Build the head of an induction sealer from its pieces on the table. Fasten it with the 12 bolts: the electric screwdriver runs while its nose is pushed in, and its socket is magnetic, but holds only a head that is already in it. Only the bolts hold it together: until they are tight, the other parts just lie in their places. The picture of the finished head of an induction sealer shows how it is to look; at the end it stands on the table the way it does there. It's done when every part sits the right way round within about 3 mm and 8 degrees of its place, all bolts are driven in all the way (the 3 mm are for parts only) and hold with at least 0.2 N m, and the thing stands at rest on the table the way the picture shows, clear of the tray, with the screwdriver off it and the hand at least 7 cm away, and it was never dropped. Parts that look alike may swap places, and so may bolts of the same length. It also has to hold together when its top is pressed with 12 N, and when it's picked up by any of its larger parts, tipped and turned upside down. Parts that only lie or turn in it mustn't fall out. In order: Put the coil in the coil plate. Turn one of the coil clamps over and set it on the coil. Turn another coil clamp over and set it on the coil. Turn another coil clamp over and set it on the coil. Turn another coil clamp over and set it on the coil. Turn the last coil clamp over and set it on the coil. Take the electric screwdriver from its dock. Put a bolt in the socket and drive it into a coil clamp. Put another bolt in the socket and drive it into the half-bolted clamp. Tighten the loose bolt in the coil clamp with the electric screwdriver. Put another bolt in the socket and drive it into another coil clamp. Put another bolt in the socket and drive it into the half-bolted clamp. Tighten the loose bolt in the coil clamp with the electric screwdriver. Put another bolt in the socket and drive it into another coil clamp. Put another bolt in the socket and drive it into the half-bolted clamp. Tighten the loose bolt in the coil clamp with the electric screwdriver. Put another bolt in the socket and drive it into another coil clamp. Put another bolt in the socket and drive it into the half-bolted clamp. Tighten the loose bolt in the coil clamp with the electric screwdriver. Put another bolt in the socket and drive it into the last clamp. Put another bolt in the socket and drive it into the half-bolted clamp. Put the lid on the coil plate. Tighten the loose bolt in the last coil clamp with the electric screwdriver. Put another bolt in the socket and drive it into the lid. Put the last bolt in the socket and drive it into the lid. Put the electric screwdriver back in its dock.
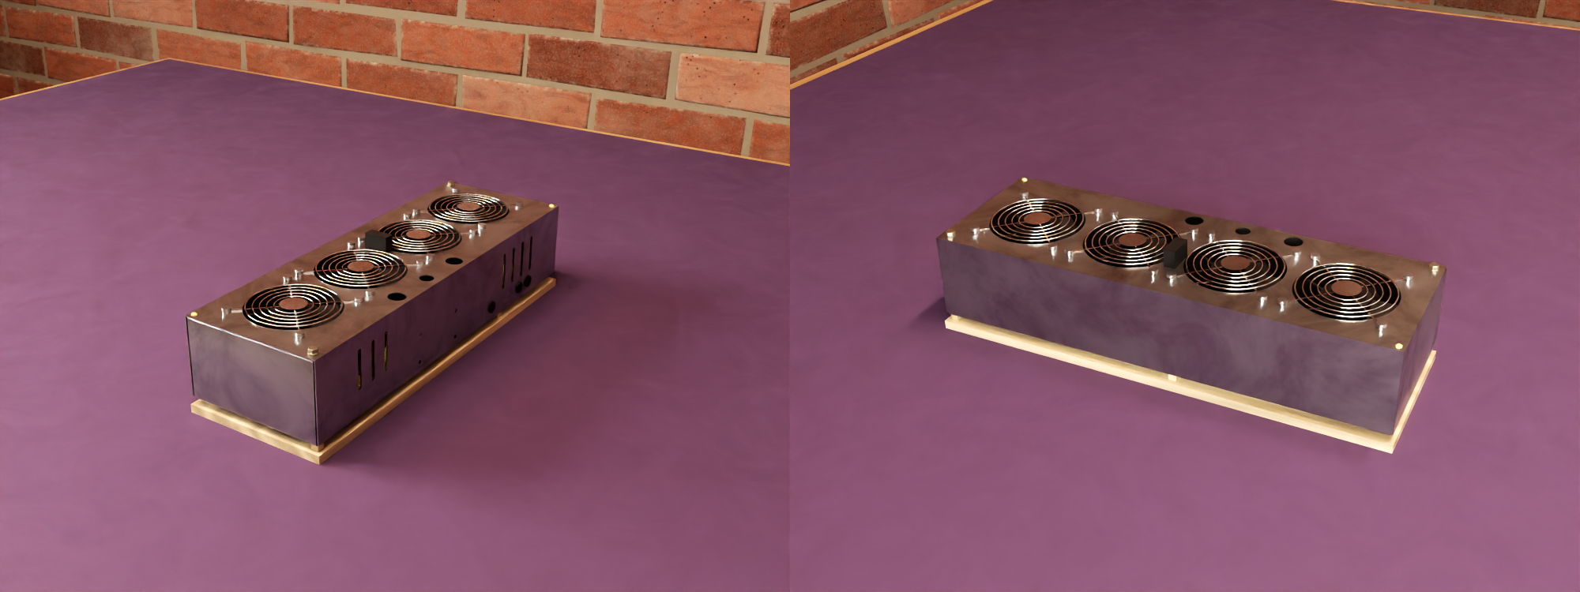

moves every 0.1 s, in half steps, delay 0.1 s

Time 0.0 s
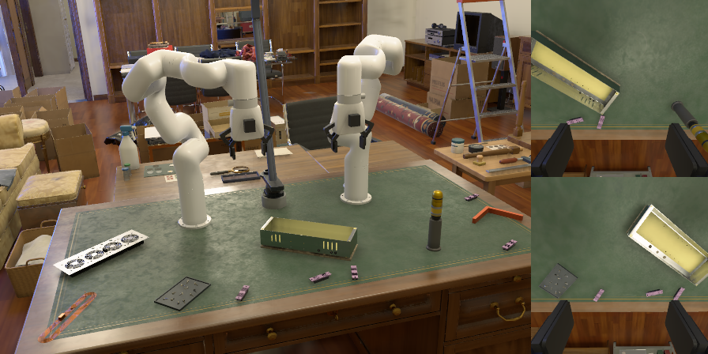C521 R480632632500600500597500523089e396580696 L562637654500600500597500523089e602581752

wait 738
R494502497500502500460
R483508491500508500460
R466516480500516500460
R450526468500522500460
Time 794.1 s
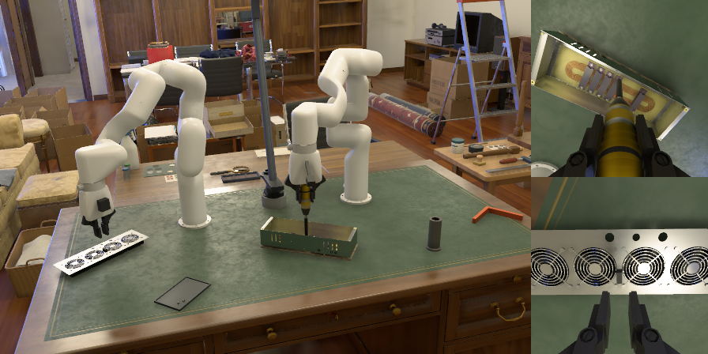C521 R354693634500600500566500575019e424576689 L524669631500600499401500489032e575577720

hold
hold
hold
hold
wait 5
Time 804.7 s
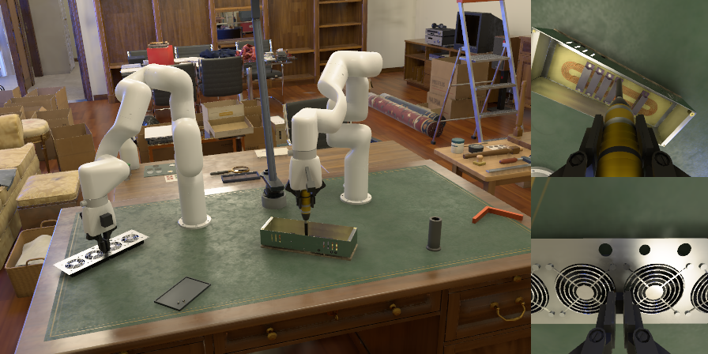C521 R353707634500600500566500575007e412577686 L524674631500600499401500489032e575577719

hold
L498502501
hold
L499502498
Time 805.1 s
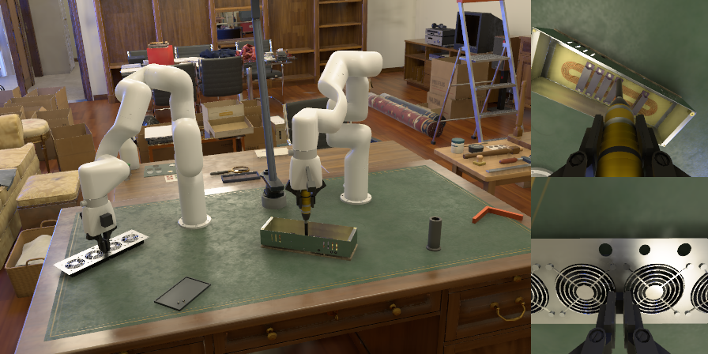C521 R353707634500600500566500575007e412577686 L524674632500600499401500488032e575577719

L502502499
L503502501
L502502503
hold
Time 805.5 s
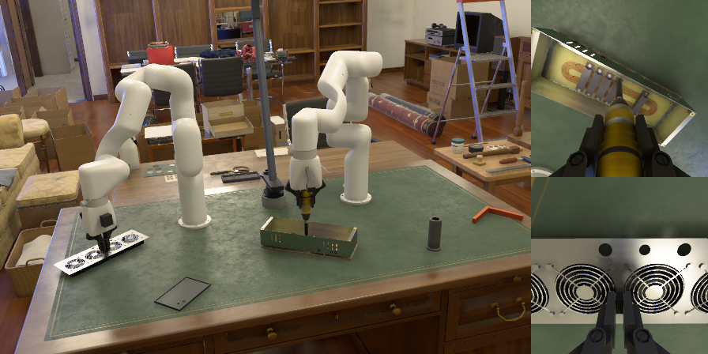C521 R353707634500600500566500575007e412577686 L524674632500600499401500489032e575577719

L497502502
L499500498
L501500497
hold
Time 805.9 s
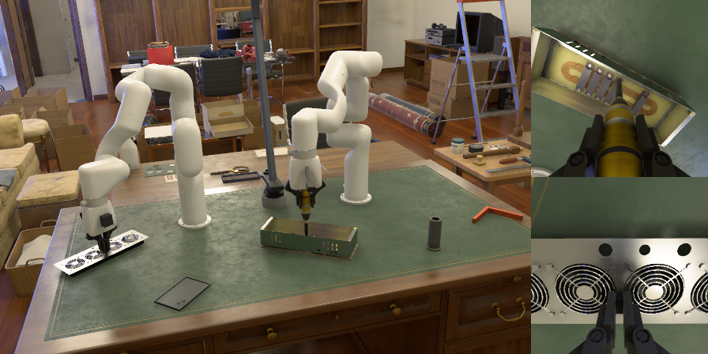C521 R353707634500600500566500575007e412577686 L524674632500600499401500489032e575577719

L501500502
hold
hold
hold
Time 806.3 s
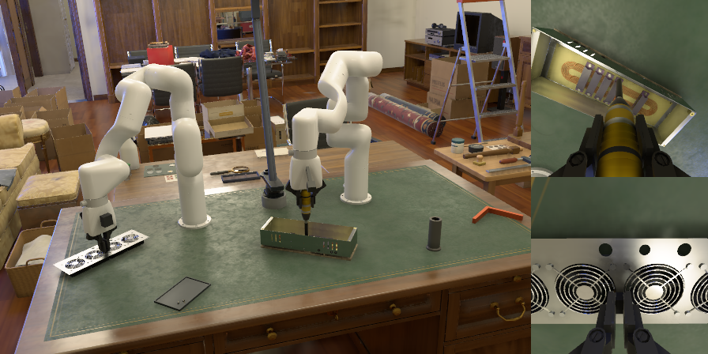C521 R353707634500600500566500575007e412577686 L524674632500600498401500489032e575577719

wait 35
L500502500
L501506502
L501508502
L501512502
L501512502
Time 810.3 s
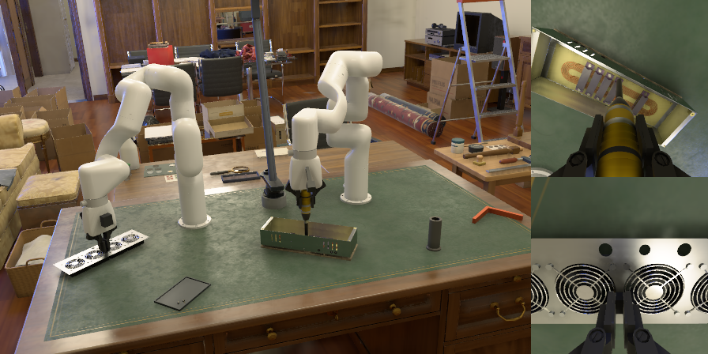C521 R353707634500600500566500575007e412577686 L524674632500600498401500489032e575577719

hold
L502510503
hold
L502512503
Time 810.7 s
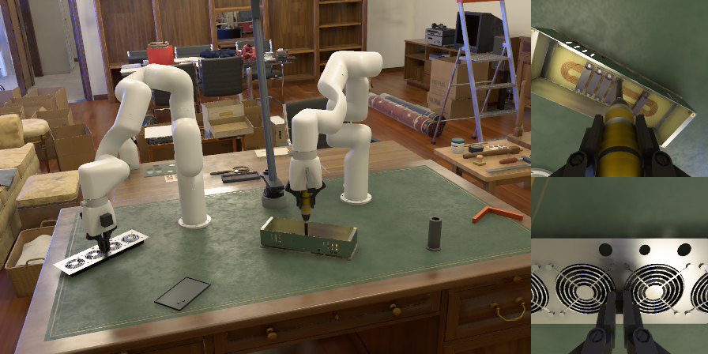C521 R353707634500600500566500575007e412577686 L524675632500600499401500489032e575577719

hold
L501512502
hold
L502512503
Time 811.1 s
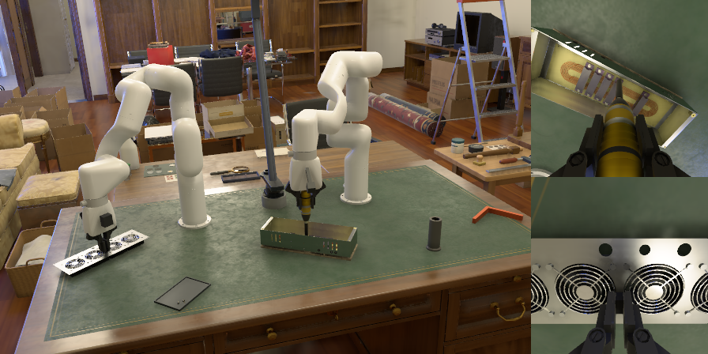C521 R353707634500600500566500575007e412577686 L524675632500600499401500489032e575577719

hold
L502512503
hold
hold
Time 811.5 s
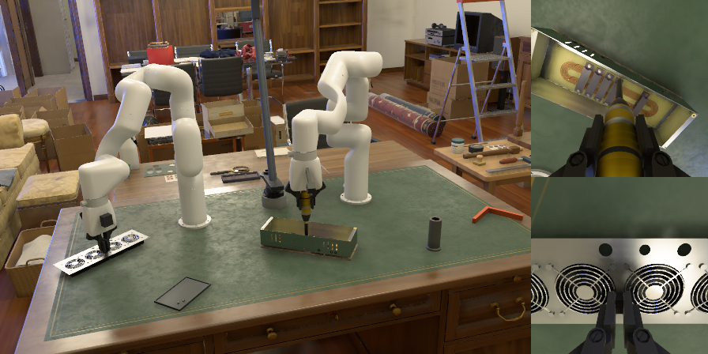C521 R353707634500600500566500575007e412577686 L524675632500600498401500489032e575577719

hold
hold
L501512502
hold
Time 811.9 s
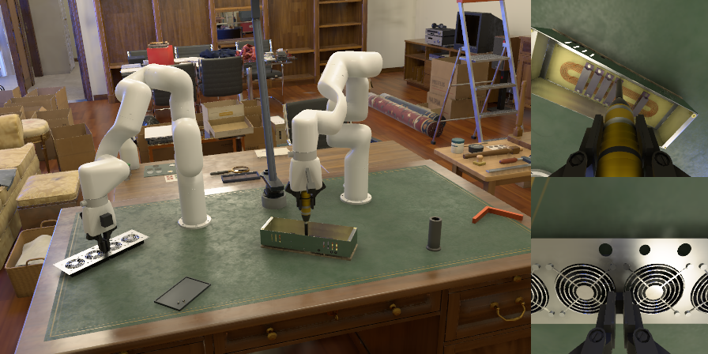C521 R353707634500600500566500575007e412577686 L524675632500600498401500489032e575577719

hold
L502512503
hold
hold
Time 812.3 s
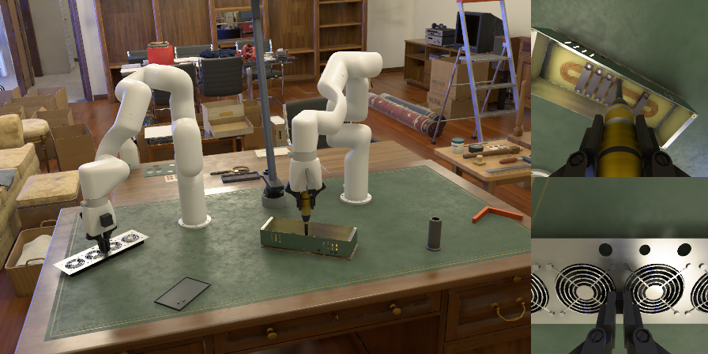C521 R353707634500600500566500575007e412577686 L524675632500600499401500489032e575577718

hold
L504512503
hold
hold
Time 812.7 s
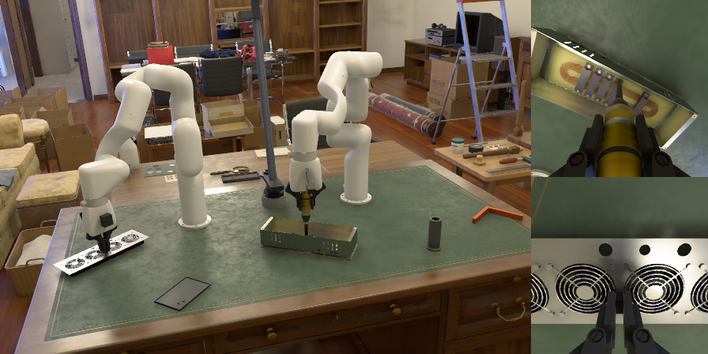C521 R353707634500600500566500575007e412577686 L524676632500600499401500489032e575577718

hold
L502510503
hold
hold
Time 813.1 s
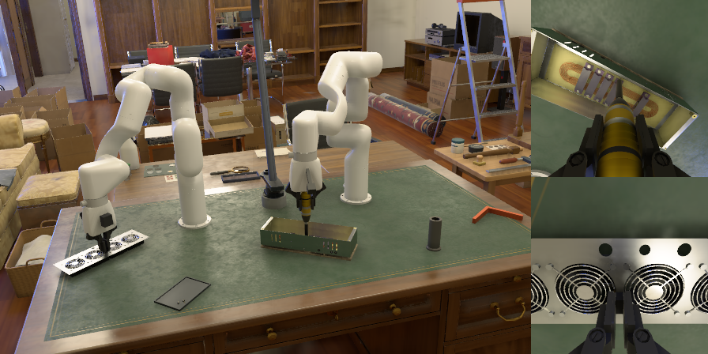C521 R353707634500600500566500575007e412577686 L524676632500600499401500489032e575577719

hold
hold
hold
hold
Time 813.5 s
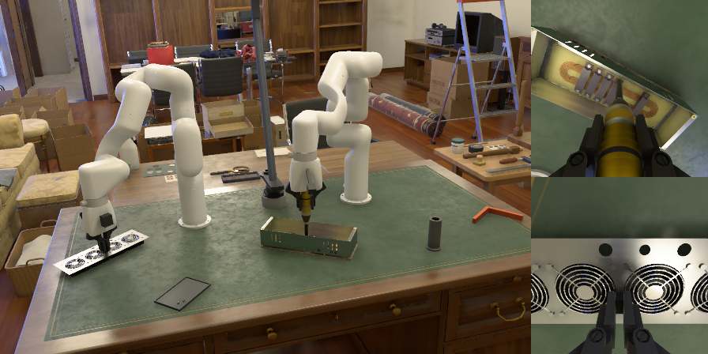C521 R353707634500600500566500575007e412577686 L524676632500600499401500488032e575577719

hold
hold
hold
hold
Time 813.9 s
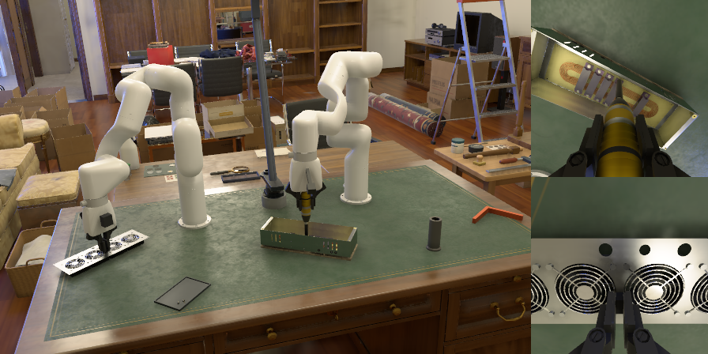C521 R353707634500600500566500575007e412577686 L524676632500600499401500489032e575577719

hold
hold
hold
hold
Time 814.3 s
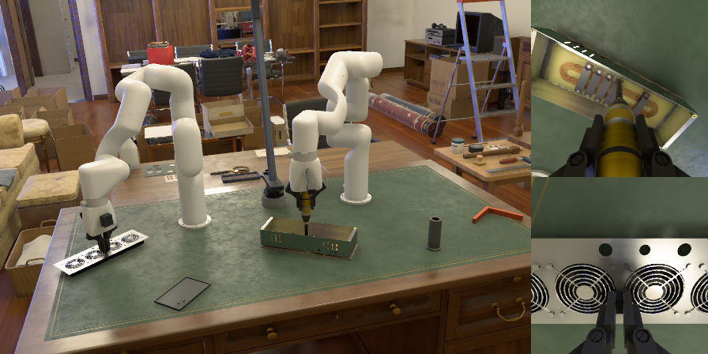C521 R353707634500600500566500575007e412577686 L524676632500600499401500489032e575577719

hold
hold
hold
hold
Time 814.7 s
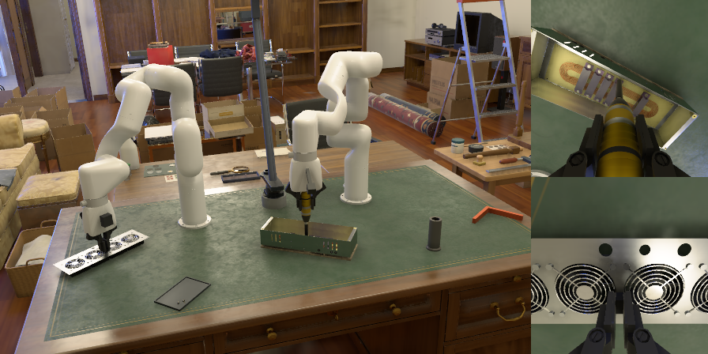C521 R353707634500600500566500575007e412577686 L524676632500600499401500489032e575577719

hold
hold
hold
hold
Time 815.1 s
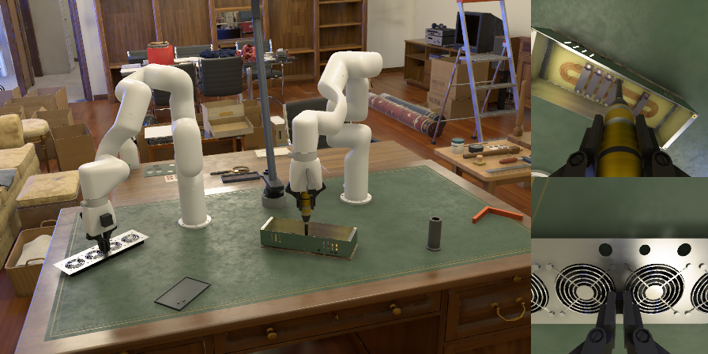C521 R353707634500600500566500575007e412577686 L524676632500600499401500489032e575577719

hold
hold
L501506502
L501502502
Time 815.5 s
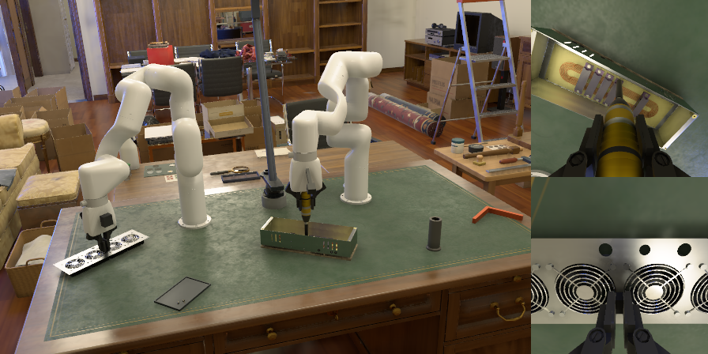C521 R353707634500600500566500575007e412577686 L524676632500600499401500489032e575577719

L500498500500496500500
L500498500500492500500
L499496498
L499496498500496500500
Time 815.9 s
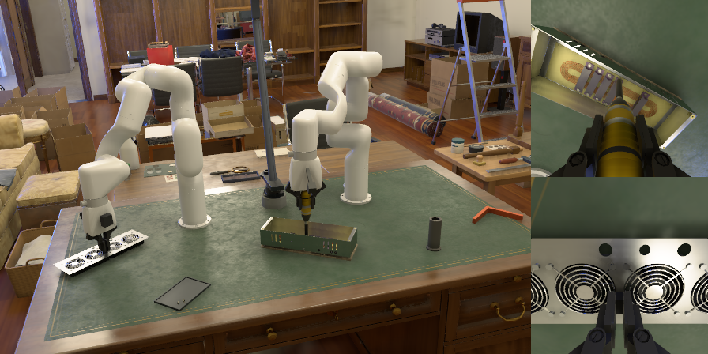C521 R353707634500600500566500575007e412577686 L524675632500600499401500485032e575577719

L498492497500496500500
hold
hold
L499492498
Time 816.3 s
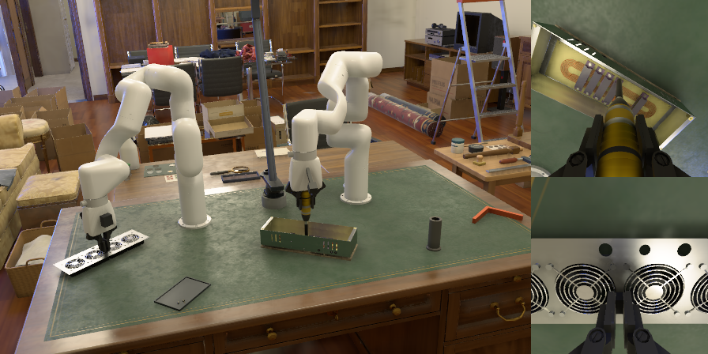C521 R353707634500600500566500575007e412577686 L524674631500600499401500483032e575577718

hold
hold
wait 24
L500496500
L500488500
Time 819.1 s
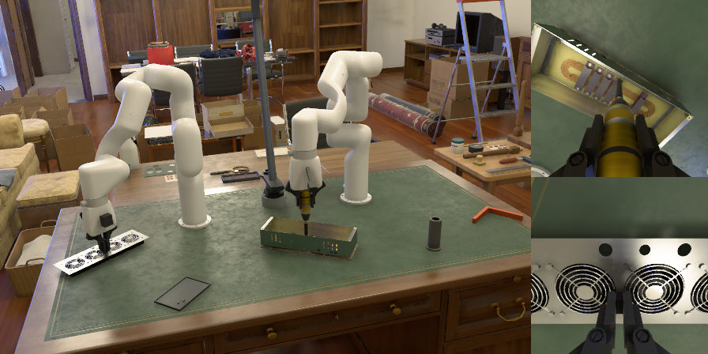C521 R353707634500600500566500575007e412577686 L524674631500600499401500483032e575577719

L502480503
L507480517
L515488535
L521496550
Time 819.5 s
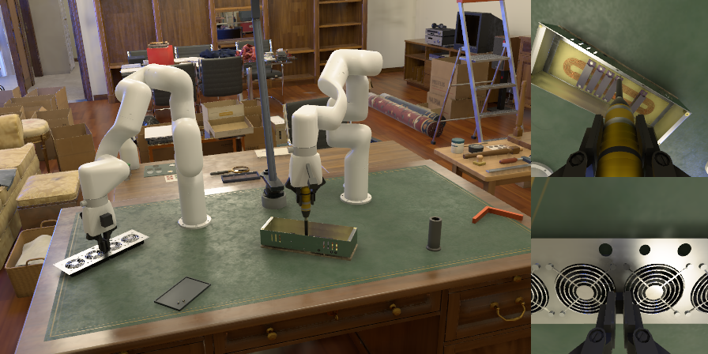C521 R353707634500600500566500575007e412577686 L525671633500600499401500483032e576576723

L522498556
L522502552
L517506543
L511512524
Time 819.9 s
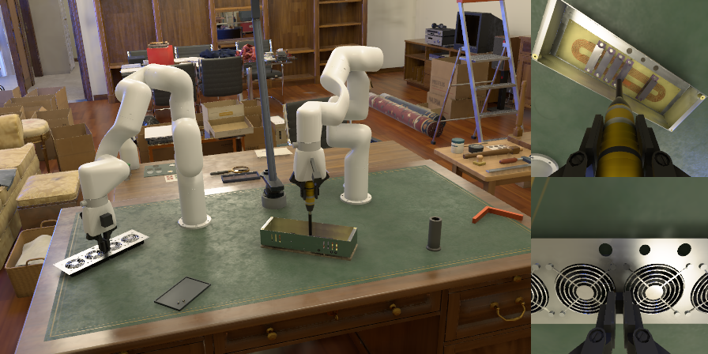C521 R353707634500600500566500575007e412577686 L529671644500600498401500483032e579575734

L503514510
L501510502
L500504500
L498502497
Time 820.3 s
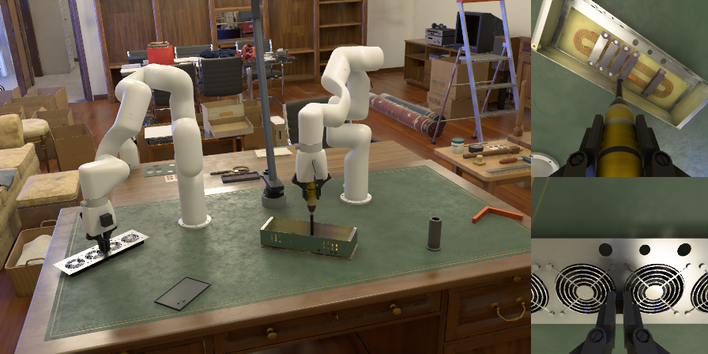C521 R353707634500600500566500575007e412577686 L530674646500600499401500483032e579575734

L499502494
L497502499
L497500504
L500500504
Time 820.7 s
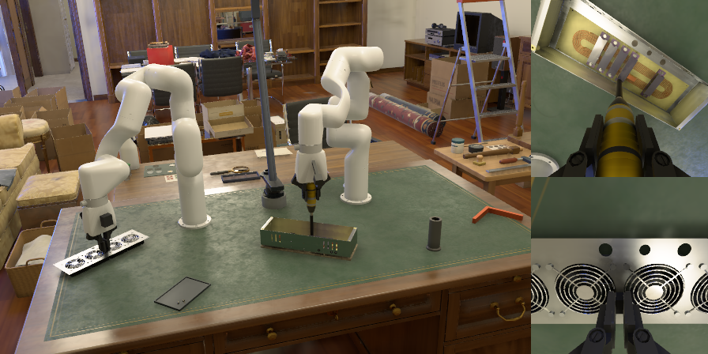C521 R353707634500600500566500575007e412577686 L530674646500600499401500483032e579575733

L505500504
L504500500
L503500496
L500500496
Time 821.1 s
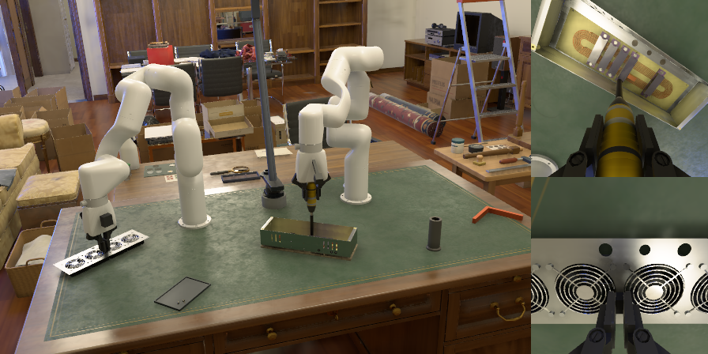C521 R353707634500600500566500575007e412577686 L530674646499600498401499483032e579575734

L496498497
L497496499
L498496501
hold
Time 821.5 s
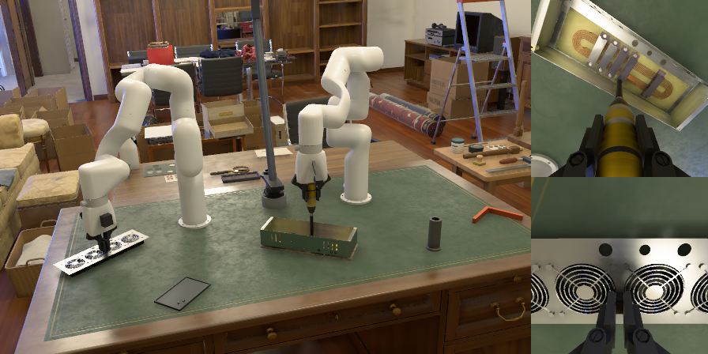C521 R353707634500600500566500575007e412577686 L530674646500600499401500483032e579575733

hold
hold
hold
hold
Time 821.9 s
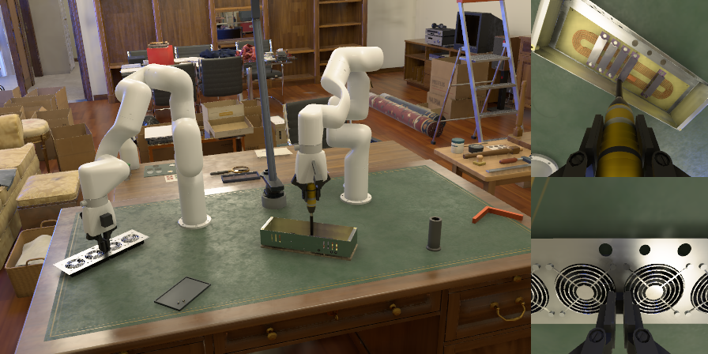C521 R353707634500600500566500575007e412577686 L530674646500600499401500483032e579575733

hold
hold
hold
hold
